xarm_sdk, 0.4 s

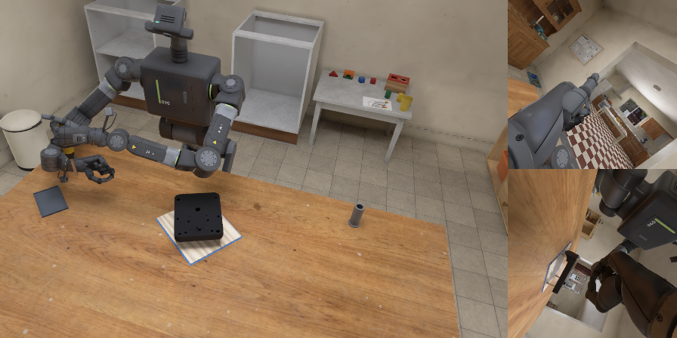R 430 -116 140, 38 90 -20, -92 39 0, 0, tips 18 40 106, 19 52 108, 6 45 63, -10 43 56, -22 42 51. L 472 -256 393, -27 -96 9, -95 25 -17, 0, tips 65 -95 79, 21 -34 65, 6 -30 59, -11 -27 54, -29 -43 71. Base. Camera 1317 625 1126, -75 -17 -65, -27 96 7
right.set_servo_cartesian([430.4, -116.1, 140.0, 178.9, 78.7, -114.2])
right.set_gripper_position(0)
right.move_thumb(18.4, 40.1, 106.4)
right.move_index(19.3, 52.1, 108.1)
right.move_middle(6.4, 45.1, 62.6)
right.move_ring(-9.8, 42.6, 55.9)
right.move_little(-22.2, 41.5, 50.7)
left.set_servo_cartesian([471.7, -256.2, 392.7, -61.6, -78.8, 136.3])
left.set_gripper_position(0)
left.move_thumb(65.4, -95.2, 79.3)
left.move_index(21.4, -34.0, 64.5)
left.move_middle(5.6, -30.1, 58.8)
left.move_ring(-11.1, -26.8, 53.8)
left.move_little(-28.7, -42.9, 71.5)
base.move(0.0, 0.0, 0.0)

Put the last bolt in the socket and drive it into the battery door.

right.set_servo_cartesian([430.4, -116.2, 140.1, 178.9, 78.7, -114.2])
right.move_thumb(21.7, 57.0, 95.2)
right.move_index(22.3, 37.0, 97.0)
right.move_middle(6.4, 45.1, 62.5)
right.move_ring(-9.9, 42.7, 55.8)
right.move_little(-22.0, 41.5, 50.6)
left.set_servo_cartesian([452.7, -237.2, 388.0, -61.5, -78.7, 132.4])
left.set_gripper_position(5)
left.move_thumb(63.9, -95.7, 79.5)
left.move_index(21.5, -34.9, 62.1)
left.move_middle(5.5, -32.7, 57.5)
left.move_ring(-11.4, -28.5, 51.0)
left.move_little(-28.8, -42.7, 69.8)
